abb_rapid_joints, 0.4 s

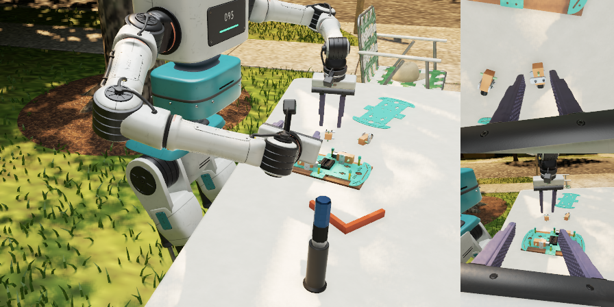R joints 66 62 -83 88 -22 73 -90, 416 -148 215, -21 95 -24, 97 17 -18, 77. L joints 72 51 -86 117 -107 96 -11, 378 253 72, -4 18 -98, -97 -24 0, 44. Torso joints 352. Base. Camera 742 -1046 658, -44 77 -47, 87 49 -1
T_ROB_R: MoveAbsJ [66.5,61.8,-82.7,87.8,-21.6,73.0,-89.8], vmax, fine, tool0;
T_ROB_R: g_MoveTo 76.5;
T_ROB_L: MoveAbsJ [71.8,51.4,-86.2,117.1,-107.0,96.2,-10.8], vmax, fine, tool0;
T_ROB_L: g_MoveTo 44.4;
Set_torso [352.2];
Set_base [0.0,0.0,0.0];

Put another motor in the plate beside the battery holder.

T_ROB_L: MoveAbsJ [68.3,49.9,-89.3,115.0,-112.4,93.8,-10.7], vmax, fine, tool0;
Set_base [-0.1,0.1,0.0];
